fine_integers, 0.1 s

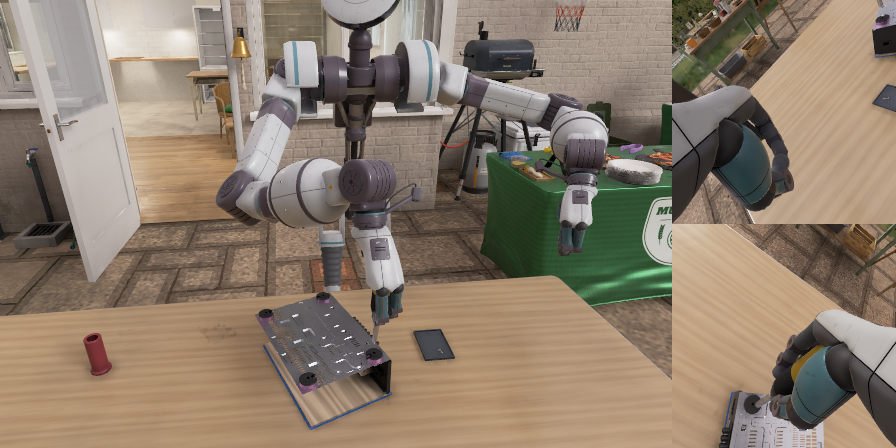R 771 -81 269, -30 1 -95, 95 0 -30, 24, tips 21 34 153, 34 77 154, 9 80 154. L 597 422 254, 0 0 -100, -91 42 0, 0, tips 25 -51 133, 28 -66 135, 9 -55 87. Base. Camera 1485 -258 782, -90 11 -42, 13 99 -1
77091,-8132,26865,-20527,-20535,3022,2372,2126,3435,15273,3429,7692,15432,861,8002,15357,59672,42225,25352,-16905,26459,10,0,2456,-5051,13290,2777,-6568,13477,899,-5465,8666,0,0,0

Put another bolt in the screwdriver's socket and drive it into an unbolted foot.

77832,-9165,25480,-20541,-20548,2984,864,2484,6534,14171,3132,6344,14953,796,6310,14628,59648,42214,25378,-16900,26462,5,0,2473,-5139,13198,2774,-6498,13393,898,-5468,8682,4,15,2
